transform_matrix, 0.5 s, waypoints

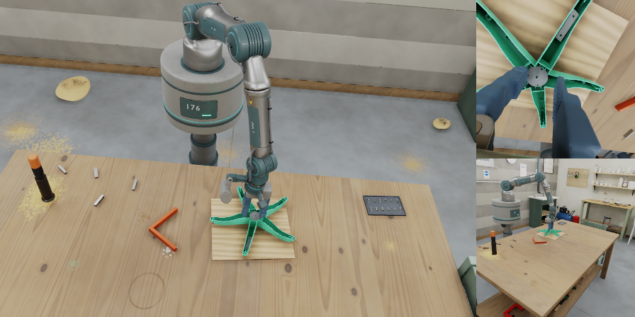R 531 220 72, 2 -13 -99, 13 -98 13, 48. Base. Camera 1497 188 1283, -71 -1 -70, -7 100 6
matrix: 0.991 0.133 0.016 0.531 0.134 -0.983 -0.127 0.220 -0.001 0.128 -0.992 0.072; gripper: 0.048
base: 0.000 0.000 0.000

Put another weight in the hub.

matrix: 0.991 0.133 0.017 0.531 0.134 -0.982 -0.129 0.220 0.000 0.130 -0.991 0.089
